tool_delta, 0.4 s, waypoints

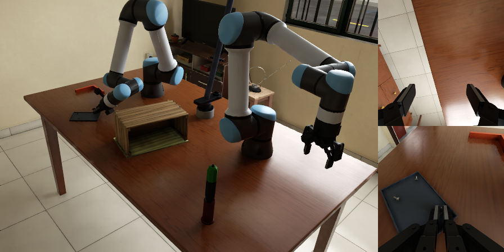R -469 847 1625, -62 64 45, 58 0 81, 6. L 457 616 909, 0 100 1, -50 -1 87, 84. Camera 1638, 2 49 87, 100 -4 0

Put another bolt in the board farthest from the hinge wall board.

R564469365506465465501 L500500500501500500500
